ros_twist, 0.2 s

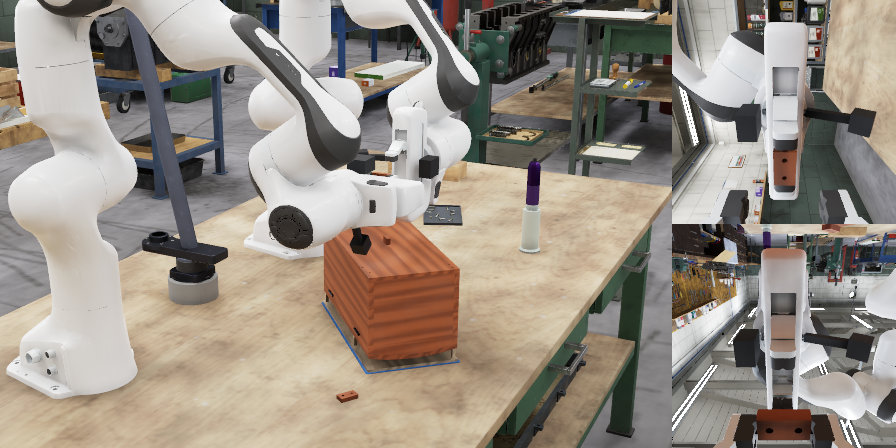R 449 -69 321, 0 100 0, -100 0 -1, 30. L 450 -22 321, 0 -100 0, 0 0 -100, 43. Camera 1131 -1455 757, -46 83 -32, 88 48 -1

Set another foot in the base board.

right_twist: {linear: {x: 0.001, y: 0.017, z: 0.003}, angular: {x: 0.00, y: 0.00, z: 0.00}}
right_gripper: {position: 0.000}
left_twist: {linear: {x: 0.000, y: 0.000, z: 0.000}, angular: {x: 0.00, y: 0.00, z: 0.00}}
left_gripper: {position: 0.043}
